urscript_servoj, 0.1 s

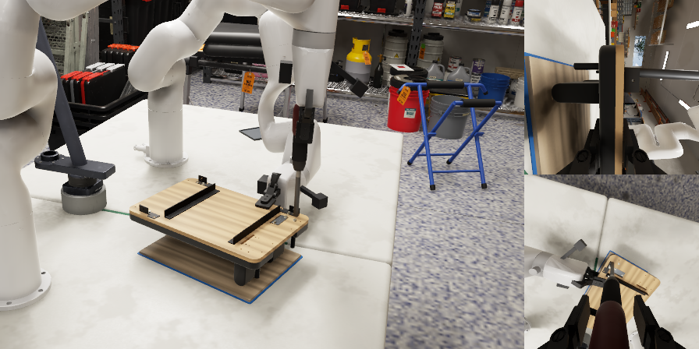R joints 9 14 28 92 -9 78 26, 511 -43 281, -1 -5 -100, 22 -97 5, 56. L joints 9 38 7 123 94 82 -72, 443 -21 85, -13 -99 -4, -1 -4 100, 23. Camera 670 -1010 610, -22 89 -40, 96 26 5
servoj([0.1563, 0.2522, 0.4945, 1.5975, -0.1594, 1.3645, 0.4521]) # right
rq_move(93) # right
servoj([0.1563, 0.6697, 0.1152, 2.1502, 1.6452, 1.4295, -1.2564]) # left
rq_move(189) # left

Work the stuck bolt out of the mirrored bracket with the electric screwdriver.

servoj([0.1639, 0.6556, 0.1158, 2.1555, 1.6480, 1.4120, -1.2483]) # left
rq_move(254) # left
